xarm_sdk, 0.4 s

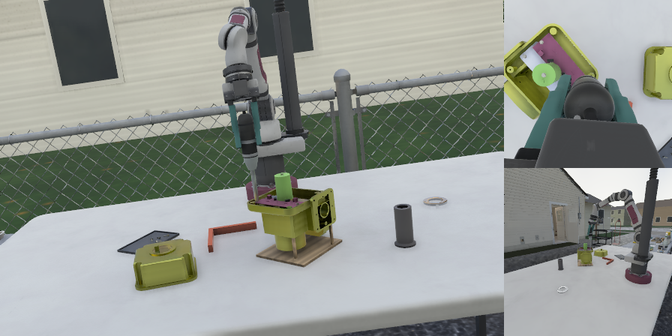R 495 -47 1041, 31 1 -95, 4 -100 0, 35. Camera 1689 -28 1258, -97 -2 -23, 2 99 -14
arm.set_servo_cartesian([494.7, -47.1, 1040.6, -180.0, -18.1, 2.1])
arm.set_gripper_position(374)

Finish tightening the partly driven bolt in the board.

arm.set_servo_cartesian([494.7, -47.5, 1035.8, -180.0, -18.1, 2.0])
arm.set_gripper_position(4)
